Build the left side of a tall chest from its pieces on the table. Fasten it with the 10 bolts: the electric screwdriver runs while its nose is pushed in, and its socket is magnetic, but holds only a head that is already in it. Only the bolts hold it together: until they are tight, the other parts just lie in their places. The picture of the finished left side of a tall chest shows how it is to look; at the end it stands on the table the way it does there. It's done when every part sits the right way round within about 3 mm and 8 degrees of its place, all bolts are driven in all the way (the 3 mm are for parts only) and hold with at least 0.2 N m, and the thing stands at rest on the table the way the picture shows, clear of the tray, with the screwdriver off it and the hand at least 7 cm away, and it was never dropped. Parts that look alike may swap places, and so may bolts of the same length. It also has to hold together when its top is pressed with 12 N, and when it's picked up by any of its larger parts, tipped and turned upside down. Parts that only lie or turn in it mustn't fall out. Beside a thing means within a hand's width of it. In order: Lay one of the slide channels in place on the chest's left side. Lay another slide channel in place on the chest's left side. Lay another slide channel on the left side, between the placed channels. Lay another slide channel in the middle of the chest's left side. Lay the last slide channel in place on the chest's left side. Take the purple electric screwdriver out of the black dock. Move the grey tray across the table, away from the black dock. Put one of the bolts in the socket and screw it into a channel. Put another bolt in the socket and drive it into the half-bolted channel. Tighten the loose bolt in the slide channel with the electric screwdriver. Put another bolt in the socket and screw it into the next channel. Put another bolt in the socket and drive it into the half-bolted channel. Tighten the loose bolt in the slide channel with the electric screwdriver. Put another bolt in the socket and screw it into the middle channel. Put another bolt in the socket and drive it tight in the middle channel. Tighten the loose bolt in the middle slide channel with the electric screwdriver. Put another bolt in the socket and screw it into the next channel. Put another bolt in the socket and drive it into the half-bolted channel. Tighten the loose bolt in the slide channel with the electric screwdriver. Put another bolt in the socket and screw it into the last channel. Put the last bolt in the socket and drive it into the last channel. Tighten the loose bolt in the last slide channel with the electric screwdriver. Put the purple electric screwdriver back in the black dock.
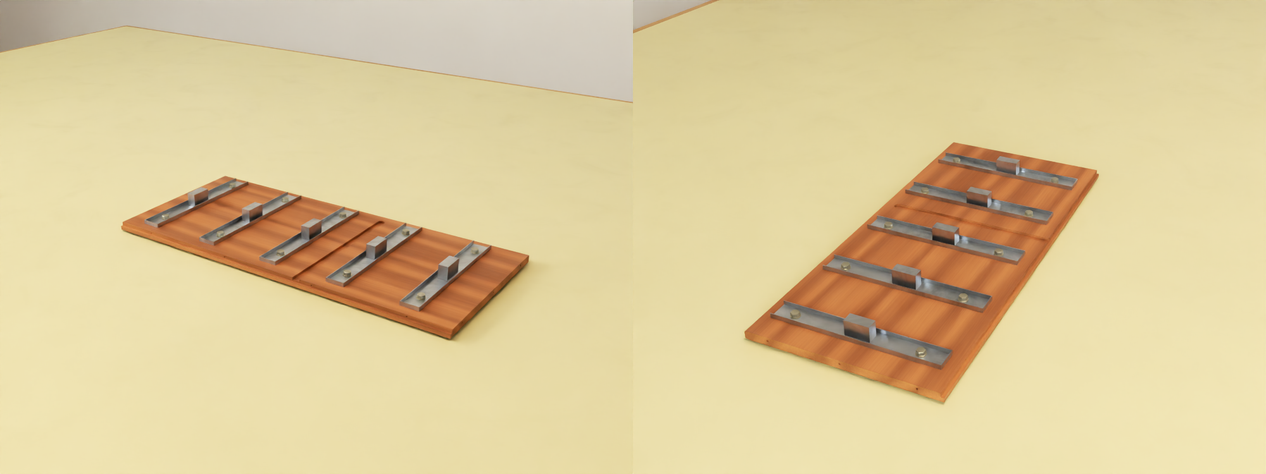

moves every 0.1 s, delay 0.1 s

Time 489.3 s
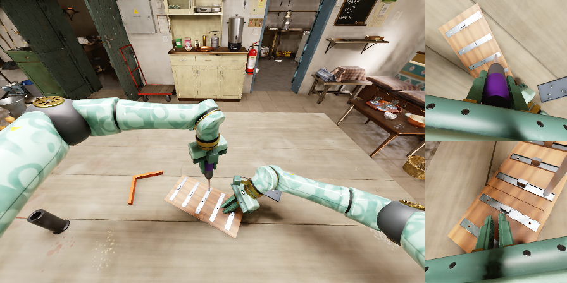C543 R509643305433571479471501596010e602585275 L495607325500600499590500543033e426541306

L499481500
L500488500
hold
hold
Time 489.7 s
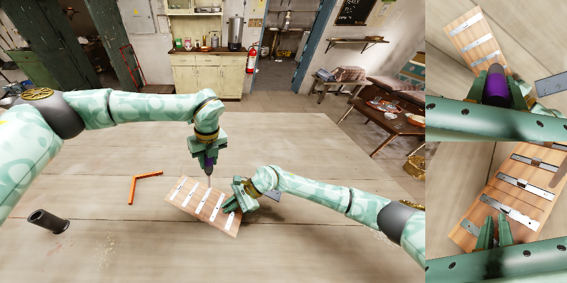C543 R509643305433571479471501596010e602585275 L495601325501600499590500543033e425538305

hold
hold
hold
hold
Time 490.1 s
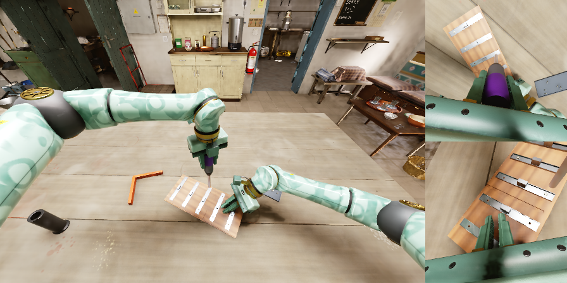C543 R509643305433571479471501596010e602585275 L495601325501600499590500543033e425538305

hold
hold
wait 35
R500502500 L499496500
R500498500 L500493500
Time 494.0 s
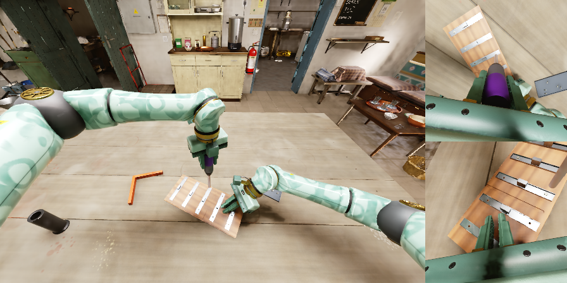C543 R509643305433571479471501596010e602585275 L495601325501600499590500543033e425538305

R503491502503498498500 L502486496e500496500
R508483505507495498500 L505479489
R516484509514490496500 L508473483
R523489515521485494500 L511471477
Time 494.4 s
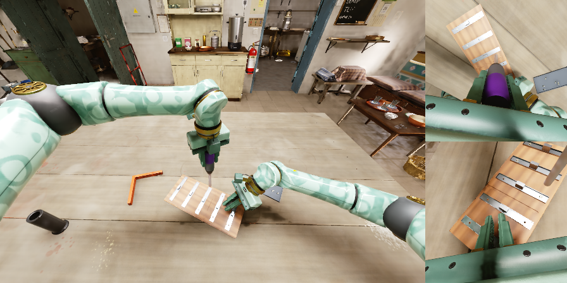C544 R511638306436574481466495594010e604582275 L496594322501600499590500543033e425535305

R528494520526480492500 L512471475
R531496522528478491500 L512472476
R532497522528476489500 L511476480
R533499522527474487500 L507483486
